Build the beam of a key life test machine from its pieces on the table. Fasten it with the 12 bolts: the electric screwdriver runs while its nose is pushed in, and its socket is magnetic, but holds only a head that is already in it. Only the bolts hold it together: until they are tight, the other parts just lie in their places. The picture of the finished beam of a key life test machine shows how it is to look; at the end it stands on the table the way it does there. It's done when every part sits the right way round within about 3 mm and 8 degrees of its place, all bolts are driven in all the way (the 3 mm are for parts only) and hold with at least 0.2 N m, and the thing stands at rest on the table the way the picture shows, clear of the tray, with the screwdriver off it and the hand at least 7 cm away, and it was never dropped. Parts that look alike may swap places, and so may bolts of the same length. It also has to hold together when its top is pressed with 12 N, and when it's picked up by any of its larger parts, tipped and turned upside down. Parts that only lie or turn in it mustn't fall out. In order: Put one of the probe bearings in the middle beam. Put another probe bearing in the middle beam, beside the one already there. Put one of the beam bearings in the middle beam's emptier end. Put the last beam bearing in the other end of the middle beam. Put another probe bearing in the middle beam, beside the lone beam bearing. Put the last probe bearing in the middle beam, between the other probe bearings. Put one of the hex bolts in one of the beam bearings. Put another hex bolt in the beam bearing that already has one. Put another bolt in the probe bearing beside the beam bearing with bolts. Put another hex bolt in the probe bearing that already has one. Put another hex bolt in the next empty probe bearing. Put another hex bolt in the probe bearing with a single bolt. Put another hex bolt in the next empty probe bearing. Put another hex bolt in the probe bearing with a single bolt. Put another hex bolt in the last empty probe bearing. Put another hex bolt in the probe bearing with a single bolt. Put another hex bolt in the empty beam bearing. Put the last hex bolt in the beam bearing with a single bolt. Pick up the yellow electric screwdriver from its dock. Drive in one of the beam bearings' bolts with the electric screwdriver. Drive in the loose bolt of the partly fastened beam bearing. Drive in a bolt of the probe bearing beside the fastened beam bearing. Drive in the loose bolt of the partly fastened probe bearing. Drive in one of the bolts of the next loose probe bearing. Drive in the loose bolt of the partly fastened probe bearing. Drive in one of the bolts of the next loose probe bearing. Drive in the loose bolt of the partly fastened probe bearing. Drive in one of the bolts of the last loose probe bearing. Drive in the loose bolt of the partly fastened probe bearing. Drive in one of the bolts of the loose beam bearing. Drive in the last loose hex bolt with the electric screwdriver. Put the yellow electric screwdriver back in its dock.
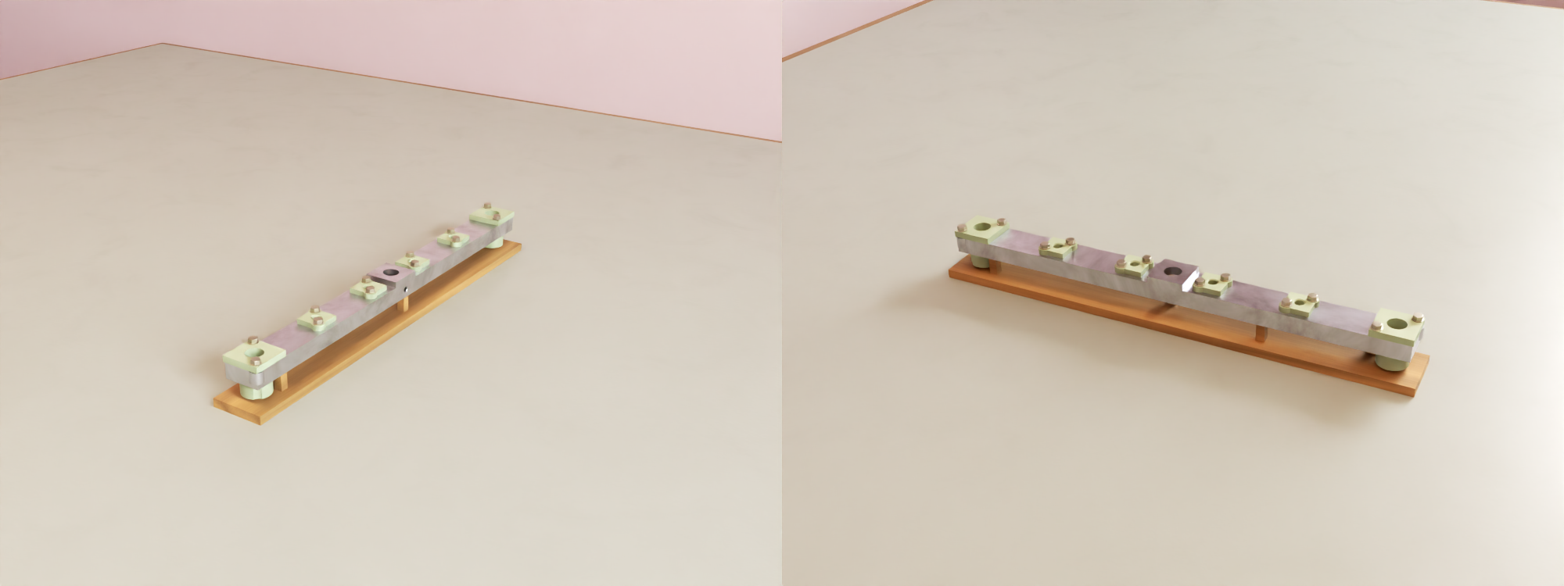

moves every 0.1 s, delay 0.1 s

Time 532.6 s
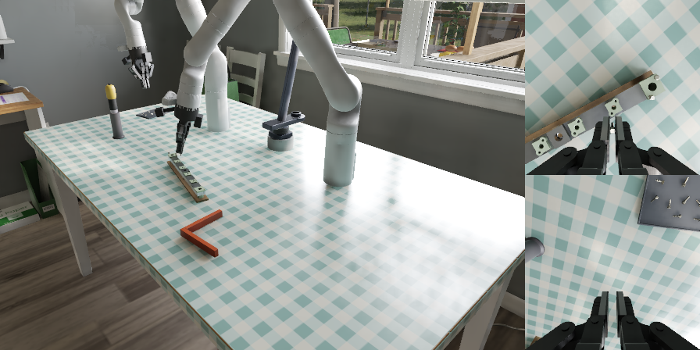C526 R371604680511599488555504583008e410477650 L432627554474597501503499600005e501488550

R485522532506525502500 L500505500499501500500
R486525528506525502500
R488529525506525502500 L500500500
R489533522506525503500
